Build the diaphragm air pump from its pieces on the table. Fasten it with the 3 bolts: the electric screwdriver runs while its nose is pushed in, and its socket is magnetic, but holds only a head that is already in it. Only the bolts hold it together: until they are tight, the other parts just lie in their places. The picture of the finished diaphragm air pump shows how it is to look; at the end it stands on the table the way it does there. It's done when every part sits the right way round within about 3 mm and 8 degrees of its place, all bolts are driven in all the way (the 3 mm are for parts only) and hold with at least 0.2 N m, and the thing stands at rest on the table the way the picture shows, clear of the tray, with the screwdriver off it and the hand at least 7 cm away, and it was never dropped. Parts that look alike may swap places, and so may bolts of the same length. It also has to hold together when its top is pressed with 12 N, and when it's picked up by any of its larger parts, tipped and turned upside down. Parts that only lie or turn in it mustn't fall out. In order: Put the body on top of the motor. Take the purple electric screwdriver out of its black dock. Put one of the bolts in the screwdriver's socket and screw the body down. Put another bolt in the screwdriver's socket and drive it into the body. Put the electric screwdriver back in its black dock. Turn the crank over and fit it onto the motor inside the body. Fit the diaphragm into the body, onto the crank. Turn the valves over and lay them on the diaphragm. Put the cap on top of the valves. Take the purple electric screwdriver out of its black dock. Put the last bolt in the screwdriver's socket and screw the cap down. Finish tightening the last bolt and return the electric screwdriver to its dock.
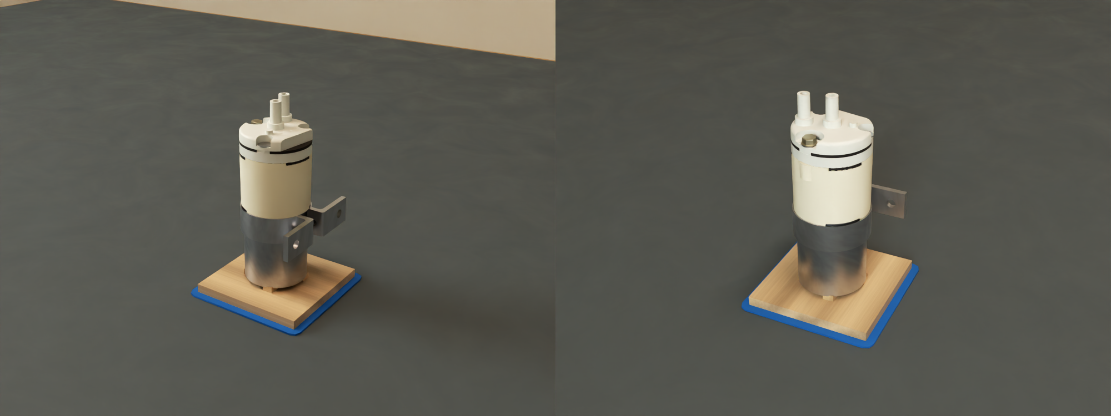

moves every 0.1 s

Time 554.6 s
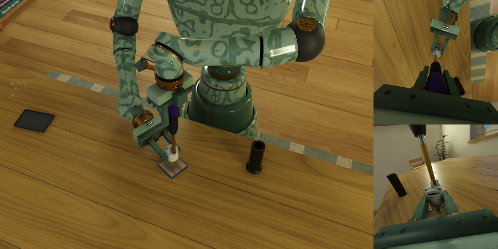C550 R484733416562514423422500438035e443694524 L485689414499600500574501567034e558631418

L499505502
L499503502
L499500502
L499499502
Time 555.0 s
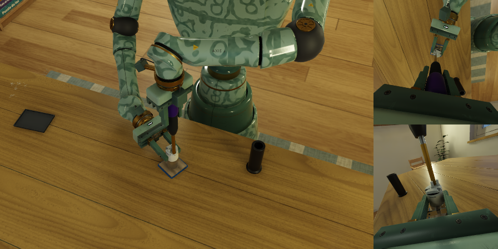C550 R484733416562514423422500438035e443694524 L485689414499600499574501567034e558630418

hold
L499502501
L499505501
L499507501
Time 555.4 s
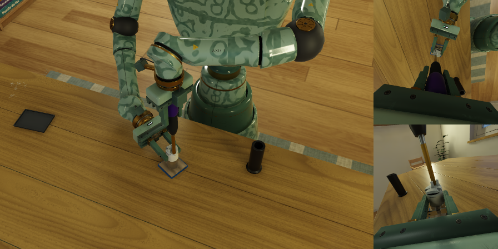C550 R484733416562514423422500438035e443694524 L485689414499600500574501567034e558631418

hold
L500503501
L500500501
L500498501
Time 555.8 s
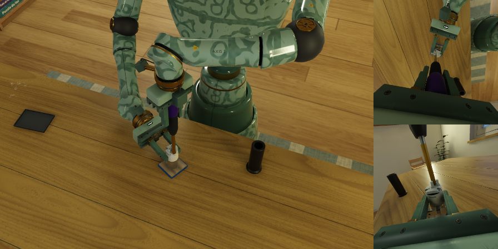C550 R484733416562514423422500438035e443694524 L485689414499600500574501567034e558631418

hold
L499503502
L499506502
L499507502
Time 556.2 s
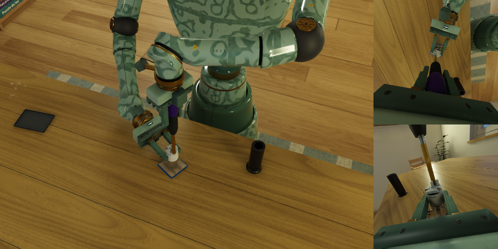C550 R484733416562514423422500438035e443694524 L485689414499600500574501567034e558631418

hold
L499503502
L499501501
L499500501
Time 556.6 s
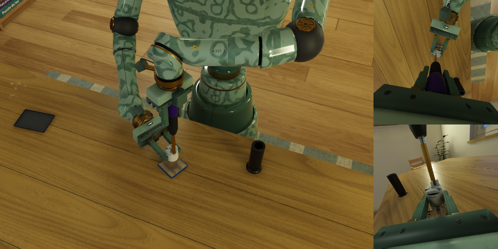C550 R484733416562514423422500438035e443694524 L485689414499600500574501567034e558631418

L499500501
L499502501
L499506501
L499507501
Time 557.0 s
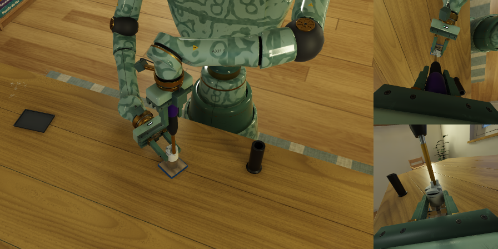C550 R484733416562514423422500438035e443694524 L485689414499600500574501567034e558631418

hold
L499503501
L499501501
L500499501
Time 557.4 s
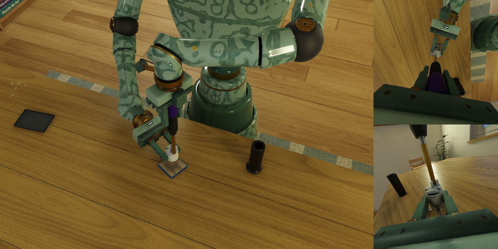C550 R484733416562514423422500438035e443694524 L485689414499600500574501567034e557631418

hold
L500503501
L499506501
L499507501
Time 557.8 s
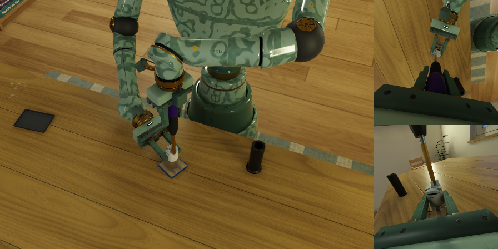C550 R484733416562514423422500438035e443694524 L485689414499600500574501567034e558631418

L499506501
L499504501
L499501501
L499499502
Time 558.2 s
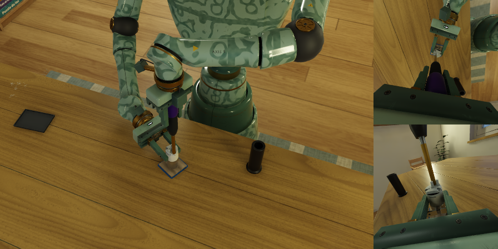C550 R484733416562514423422500438035e443694524 L485689414499600500574501567034e557631418

hold
L500503501
L499506501
L499507502
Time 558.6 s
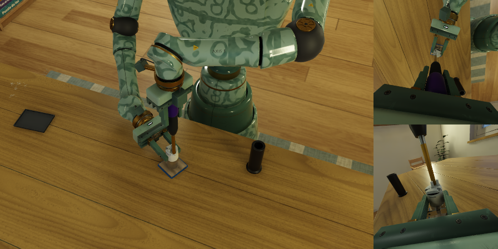C550 R484733416562514423422500438035e443694524 L485689414499600500574501567034e558631418

L499506502
L499504502
L499501502
L499499502
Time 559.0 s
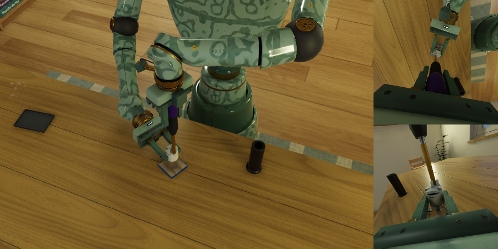C550 R484733416562514423422500438035e443694524 L485689414499600500574501567034e557631418

hold
L500503502
L500506501
L499507501
